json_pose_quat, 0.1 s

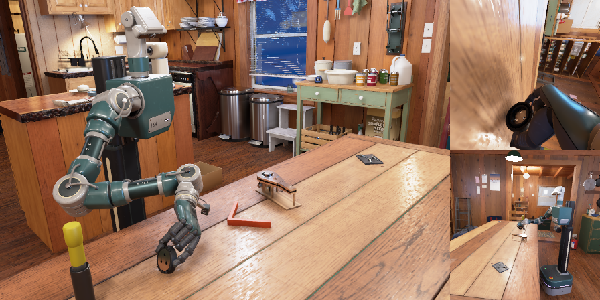R 460 -440 43, -29 -77 -57, 94 -35 0, 40, tips 15 9 124, 14 83 125, 7 45 63, -10 43 56, -22 42 51. Base. Camera 968 -1055 558, -46 84 -30, 88 47 -4
{"arm": {"position": [0.460, -0.440, 0.043], "rotation": [0.264, 0.727, 0.506, -0.381], "gripper": 0.040, "thumb": [0.015, 0.009, 0.124], "index": [0.014, 0.083, 0.125], "middle": [0.007, 0.045, 0.063], "ring": [-0.010, 0.043, 0.056], "little": [-0.022, 0.042, 0.051]}, "base": [0.000, 0.000, 0.000]}

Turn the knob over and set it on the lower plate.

{"arm": {"position": [0.463, -0.433, 0.037], "rotation": [0.263, 0.728, 0.507, -0.380], "gripper": 0.026, "thumb": [0.016, 0.022, 0.123], "index": [0.016, 0.069, 0.124], "middle": [0.007, 0.044, 0.063], "little": [-0.021, 0.041, 0.051]}}
